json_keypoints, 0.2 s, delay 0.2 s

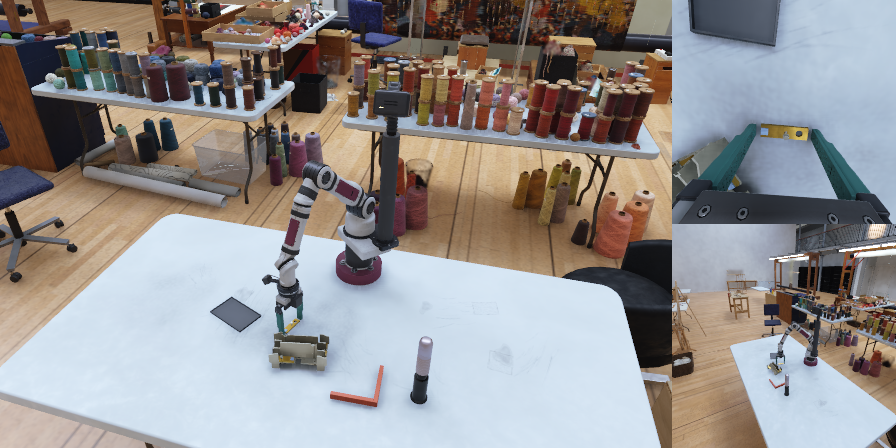R 339 143 12, 0 0 -100, -90 -43 0, 80. Camera 774 1251 1174, -40 -73 -55, -88 48 0
{"arm": {"points": [339.8, 143.4, 132.3, 384.5, 165.0, 12.2, 294.4, 121.5, 12.5]}}

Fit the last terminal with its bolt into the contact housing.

{"arm": {"points": [339.9, 143.4, 132.4, 374.3, 160.1, 12.3, 304.8, 126.5, 12.6]}}
